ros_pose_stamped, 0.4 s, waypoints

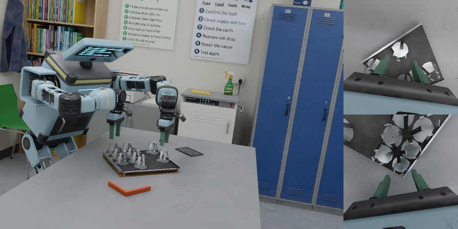R 392 -22 131, 1 1 -100, 27 -96 -1, 58. L 620 103 131, 0 0 -100, 27 -96 0, 58. Base. Camera 1652 -1440 649, -54 82 -20, 82 56 11
right_pose: {position: {x: 0.3922, y: -0.0224, z: 0.1310}, orientation: {x: -0.991, y: -0.137, z: -0.005, w: 0.003}}
right_gripper: {position: 0.0576}
left_pose: {position: {x: 0.6197, y: 0.1033, z: 0.1307}, orientation: {x: 0.991, y: 0.137, z: 0.002, w: 0.002}}
left_gripper: {position: 0.0575}
base: {forward: 0.0000, left: 0.0000, turn_left: 0.000}

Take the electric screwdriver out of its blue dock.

right_pose: {position: {x: 0.3920, y: -0.0225, z: 0.1309}, orientation: {x: -0.991, y: -0.137, z: -0.005, w: 0.003}}
base: {forward: -0.0005, left: 0.0065, turn_left: 0.028}
